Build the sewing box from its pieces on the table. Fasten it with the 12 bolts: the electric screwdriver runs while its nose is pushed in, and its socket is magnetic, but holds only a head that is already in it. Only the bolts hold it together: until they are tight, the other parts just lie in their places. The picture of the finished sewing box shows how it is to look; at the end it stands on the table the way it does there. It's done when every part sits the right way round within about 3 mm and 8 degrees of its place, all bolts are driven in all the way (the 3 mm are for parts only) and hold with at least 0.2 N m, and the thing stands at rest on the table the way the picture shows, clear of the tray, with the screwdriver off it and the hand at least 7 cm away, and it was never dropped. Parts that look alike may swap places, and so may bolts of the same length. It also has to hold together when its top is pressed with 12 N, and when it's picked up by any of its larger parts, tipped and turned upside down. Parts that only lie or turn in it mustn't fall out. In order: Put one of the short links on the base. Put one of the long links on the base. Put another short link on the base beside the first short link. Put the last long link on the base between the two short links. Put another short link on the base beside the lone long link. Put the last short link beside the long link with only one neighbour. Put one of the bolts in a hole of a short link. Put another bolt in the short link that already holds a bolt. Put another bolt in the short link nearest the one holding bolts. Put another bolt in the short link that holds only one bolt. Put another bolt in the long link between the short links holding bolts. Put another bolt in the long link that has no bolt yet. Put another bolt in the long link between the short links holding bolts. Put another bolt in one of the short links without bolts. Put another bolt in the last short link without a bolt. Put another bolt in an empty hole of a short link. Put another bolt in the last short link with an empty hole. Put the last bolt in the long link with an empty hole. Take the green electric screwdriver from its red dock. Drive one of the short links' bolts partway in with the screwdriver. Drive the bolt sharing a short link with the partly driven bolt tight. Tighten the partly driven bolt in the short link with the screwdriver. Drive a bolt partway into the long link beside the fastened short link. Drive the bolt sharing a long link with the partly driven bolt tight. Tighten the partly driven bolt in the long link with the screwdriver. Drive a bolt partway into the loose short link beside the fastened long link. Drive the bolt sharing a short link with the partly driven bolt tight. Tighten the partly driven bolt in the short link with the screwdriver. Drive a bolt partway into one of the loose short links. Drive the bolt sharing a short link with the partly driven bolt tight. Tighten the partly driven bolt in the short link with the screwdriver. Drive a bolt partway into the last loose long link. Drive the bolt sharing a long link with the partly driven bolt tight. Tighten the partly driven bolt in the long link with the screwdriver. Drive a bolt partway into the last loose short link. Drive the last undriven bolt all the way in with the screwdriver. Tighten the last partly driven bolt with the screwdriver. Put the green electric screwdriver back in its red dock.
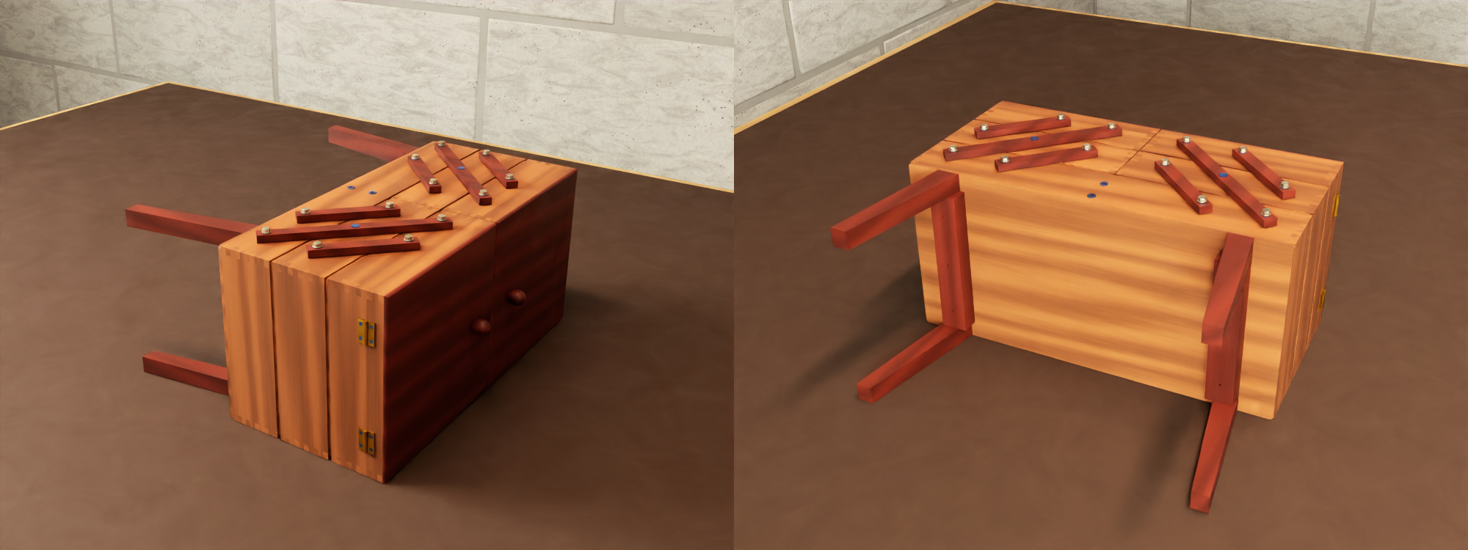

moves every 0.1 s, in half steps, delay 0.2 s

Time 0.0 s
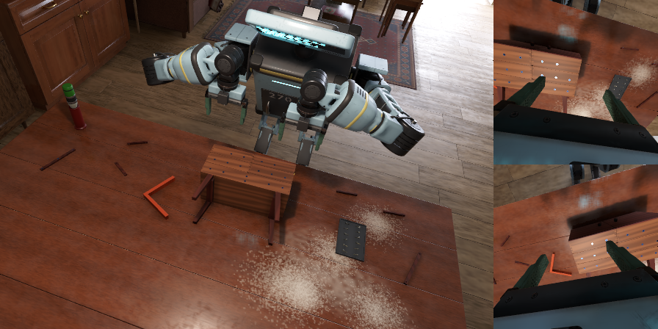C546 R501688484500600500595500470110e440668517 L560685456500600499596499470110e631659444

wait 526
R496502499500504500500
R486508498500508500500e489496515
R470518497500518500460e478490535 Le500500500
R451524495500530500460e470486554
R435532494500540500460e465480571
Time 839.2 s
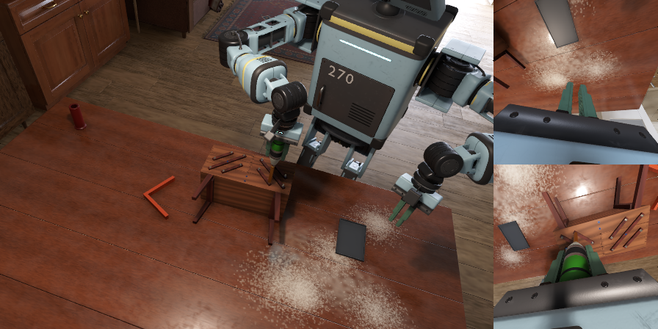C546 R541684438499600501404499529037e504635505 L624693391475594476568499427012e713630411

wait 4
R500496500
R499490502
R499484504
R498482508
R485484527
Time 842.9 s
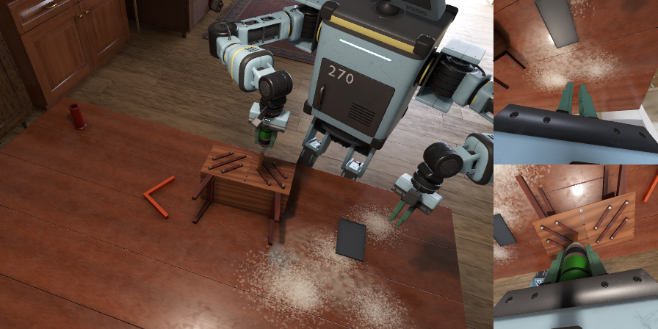C546 R532685452499600501404499529037e495636518 L624694391475594476568499427012e713630411

R500510500
hold
hold
hold
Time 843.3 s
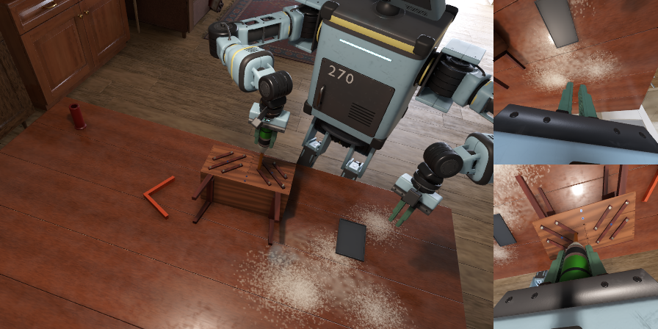C546 R532685452499600501404499529037e495636518 L624694391475594476568499427012e713630411

R500510500
R500512500
hold
hold
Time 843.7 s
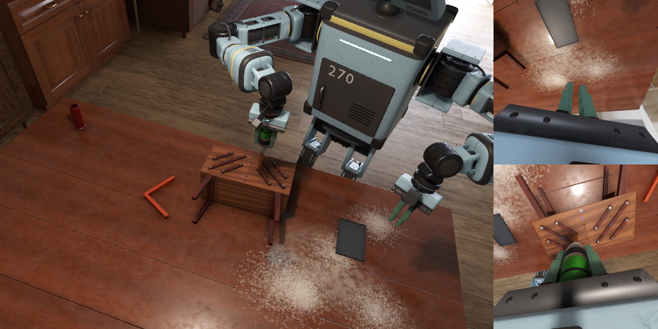C546 R532685452499600501404499529037e495636518 L624694391475594476568499427012e713630411

hold
R499512502
hold
hold
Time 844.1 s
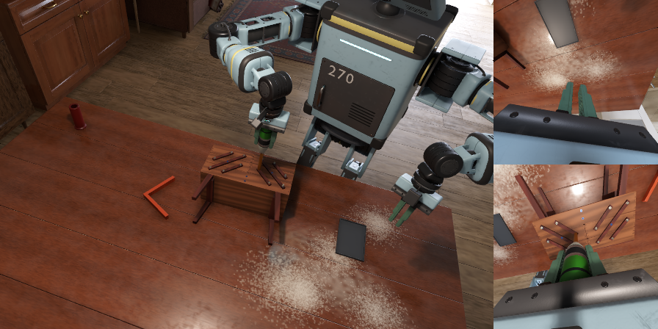C546 R532686452499600501404499529037e495636518 L624694391475594476568499427012e713630411

R500512500
hold
hold
hold
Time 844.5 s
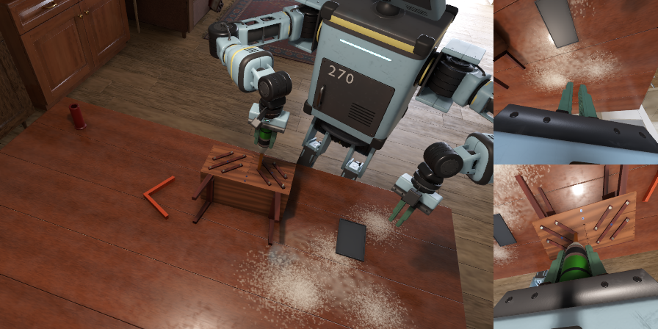C546 R532686452499600501404499529037e495636518 L624694391475594476568499427012e713630411

hold
hold
hold
hold
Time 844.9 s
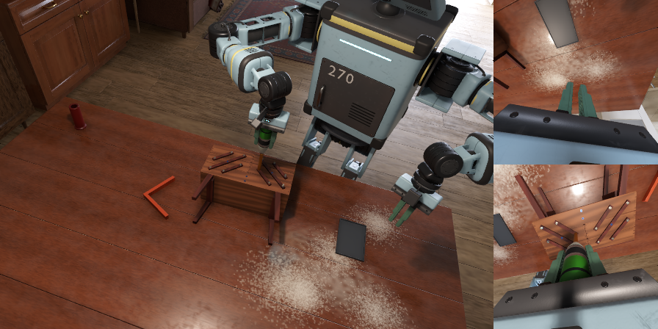C546 R532686452499600501404499529037e495636518 L624694391475594476568499427012e713630411

hold
hold
hold
hold
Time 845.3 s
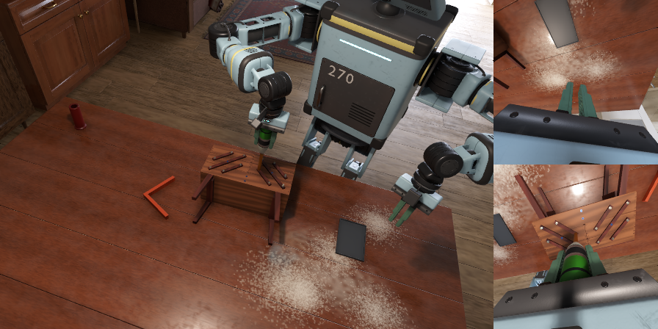C546 R532686452499600501404499529037e495636518 L624694391475594476568499427012e713630411

hold
hold
hold
hold
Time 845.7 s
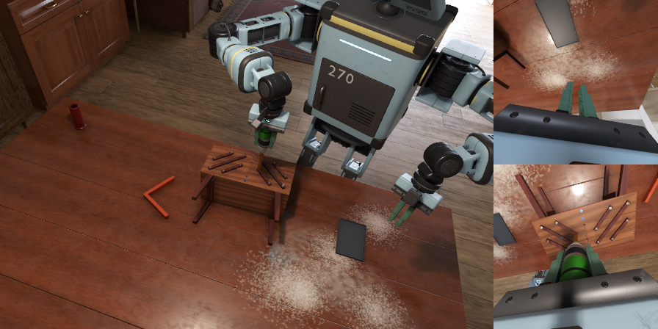C546 R532686452499600501404499528037e495636518 L624694391475594476568499427012e713630411

hold
hold
hold
hold
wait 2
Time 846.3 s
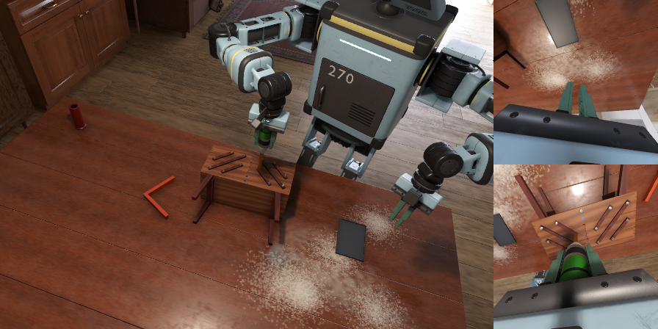C546 R532686452499600501404499529037e495636518 L624694391475594476568499427012e713630411

hold
hold
hold
R502504501
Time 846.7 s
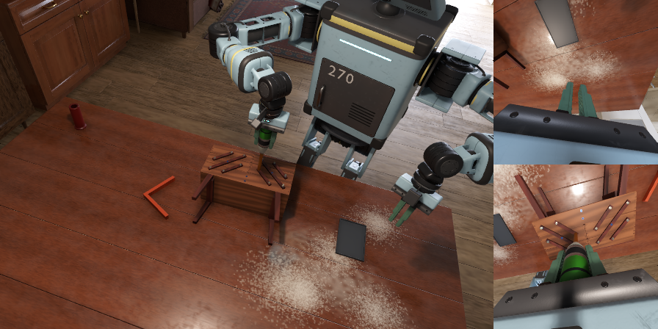C546 R532686452499600501404499529037e495636518 L624694391475594476568499427012e713630411

R502498501
R502492501
R501490503
R501490503
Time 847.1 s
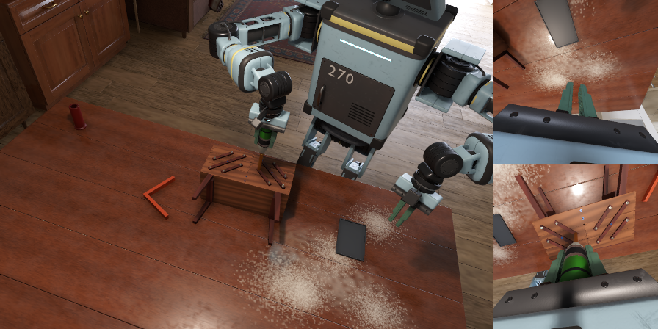C546 R532685452499600501404499529037e495636518 L624694391475594476568499427012e713630411

hold
hold
hold
hold
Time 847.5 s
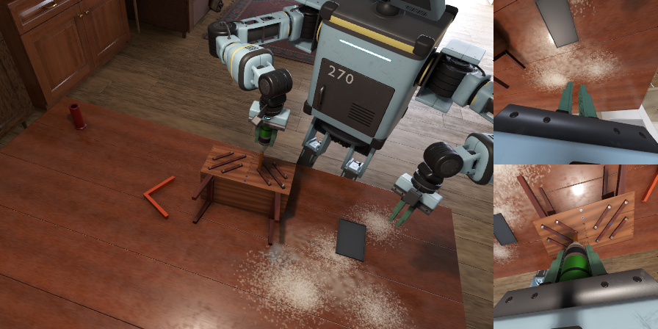C546 R532684452499600501404499529037e495635519 L624693391475594476568499427012e713630411

hold
hold
hold
hold
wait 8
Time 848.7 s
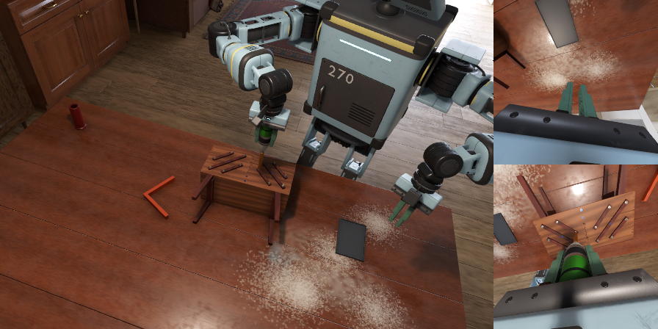C546 R532684452500600501404499529037e495635518 L624694391475594476568499427012e713630411

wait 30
R500496500
R500490500
R500486500
R500484500
R502486507
R505484523
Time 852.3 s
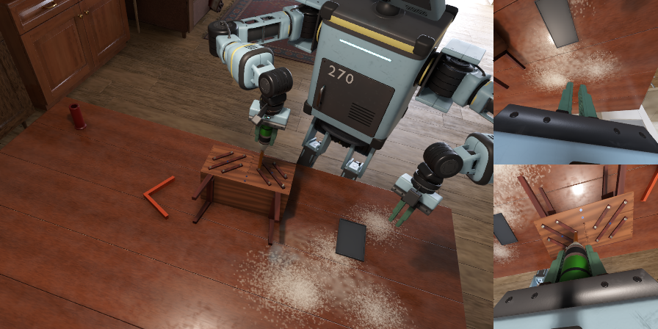C546 R532682452499600501404499529037e495634518 L624694391475594476568499427012e713630411

R510486541
R515492553
R515498553
R511500539
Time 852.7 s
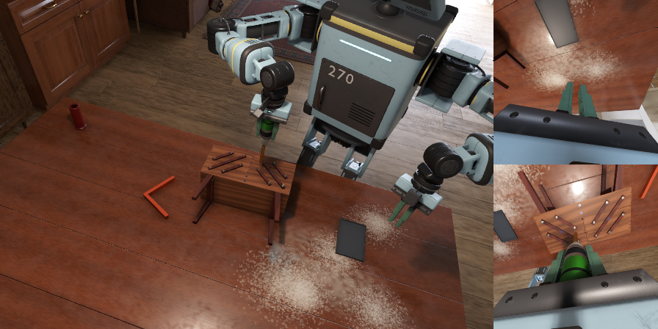C546 R534680457499600501404499529037e493633521 L624694390475594476568499427012e713630411

R505500523
R503498509
R501498503
hold
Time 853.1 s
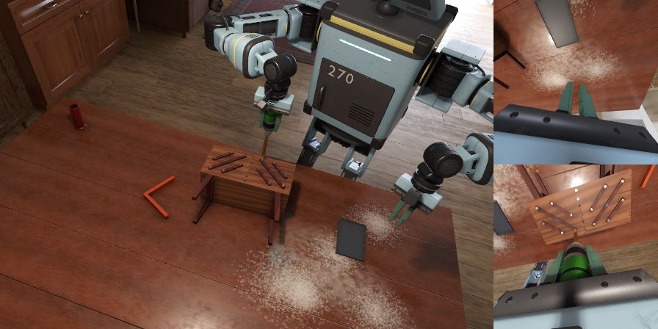C546 R536680466499600501404499529037e491634527 L624694391475594476568499427012e713630411

hold
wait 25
R499502497
R494510492
R495512490
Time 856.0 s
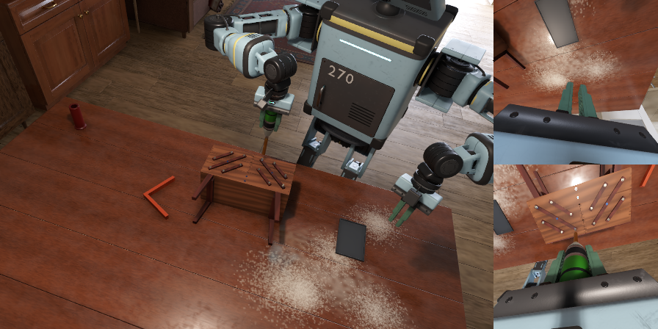C546 R536680466500600501404499529037e491634527 L624694391475594476568499427012e713630411

R496508492
R499502496
R501502498
hold
